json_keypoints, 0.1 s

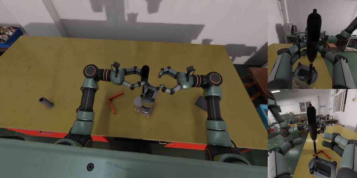R 462 -78 361, -8 100 2, 100 8 -5, 47, tips 0 -33 130, 12 32 131, -12 32 131. L 460 -2 363, -4 -100 0, -100 4 1, 26, tips 0 22 145, 12 -21 146, -12 -22 146. Base. Camera 125 6 799, 54 5 -84, 10 -100 0
{"right": {"points": [471.1, -197.1, 359.2, 428.2, -80.2, 362.8, 494.9, -74.8, 359.3], "thumb": [0.0, -32.5, 129.6], "index": [11.5, 31.5, 130.9], "middle": [-11.5, 31.6, 130.9]}, "left": {"points": [464.0, 117.8, 363.5, 436.4, -1.3, 363.1, 482.7, -3.0, 362.8], "thumb": [0.0, 21.8, 144.8], "index": [11.5, -21.4, 145.8], "middle": [-11.5, -21.8, 146.2]}, "base": [0.0, 0.0, 0.000]}

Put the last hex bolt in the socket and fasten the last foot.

{"right": {"points": [479.7, -170.4, 371.6, 434.3, -54.3, 372.6, 501.3, -47.6, 372.1], "thumb": [0.0, -32.6, 129.5], "index": [11.5, 31.6, 130.8], "middle": [-11.5, 31.7, 130.8]}, "left": {"points": [467.7, 118.9, 363.2, 447.7, -0.5, 362.4, 479.3, -1.6, 362.5], "thumb": [0.0, -0.8, 135.0], "index": [11.5, -1.7, 138.0], "middle": [-11.5, -5.0, 141.0]}, "base": [0.0, -0.1, 0.000]}
